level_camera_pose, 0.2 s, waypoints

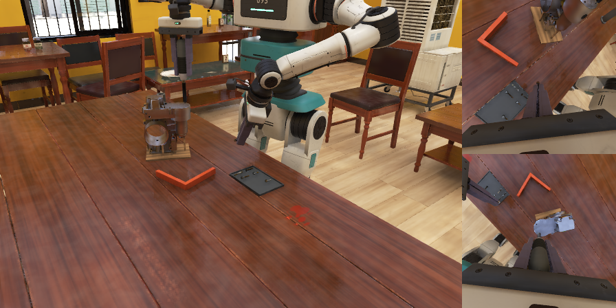R -155 272 1159, 0 100 0, -98 0 21, 30. L 34 454 1020, -25 89 37, -2 -39 92, 3. Base. Camera 553, 0 44 90, 100 -1 0
R461568540500600500402500521030 L509613505475589537498461592003 B500500500

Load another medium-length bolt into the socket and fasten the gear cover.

R461570539500600499402500521000 L502607511460579547522459588000
